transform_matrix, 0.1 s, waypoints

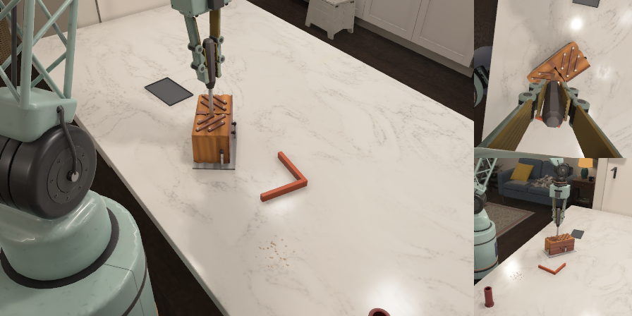R 569 -94 250, -2 -6 -100, 85 -52 2, 28. Base. Camera -384 -426 822, 73 20 -65, 26 -97 0
matrix: 0.519 0.855 -0.018 0.569 0.853 -0.519 -0.060 -0.094 -0.061 0.016 -0.998 0.250; gripper: 0.028
base: 0.000 0.000 0.000

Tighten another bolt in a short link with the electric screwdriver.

matrix: 0.510 0.860 -0.021 0.569 0.858 -0.510 -0.062 -0.094 -0.063 0.014 -0.998 0.249; gripper: 0.000
